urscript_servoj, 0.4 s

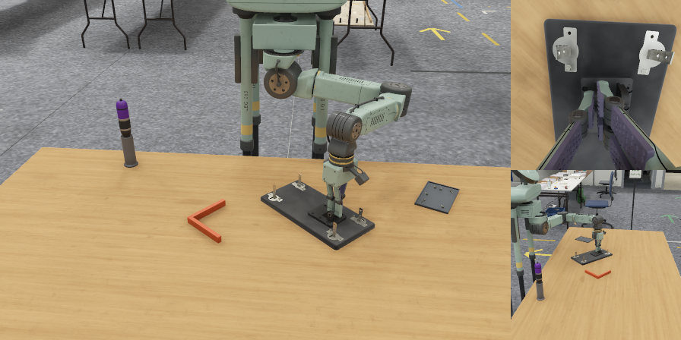R joints -79 86 84 114 -88 -97 99, 643 171 46, 0 0 -100, 73 -69 0, 2. Torso joints 612. Base. Camera 1743 63 788, -86 -9 -50, -10 100 -1
servoj([-1.3780, 1.4969, 1.4659, 1.9887, -1.5443, -1.6947, 1.7201])
rq_move(251)
set_torso([0.612])
set_base([0.000, 0.000, 0.0000])

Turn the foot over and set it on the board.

servoj([-1.3782, 1.4955, 1.4675, 1.9867, -1.5447, -1.6941, 1.7220])
rq_move(255)
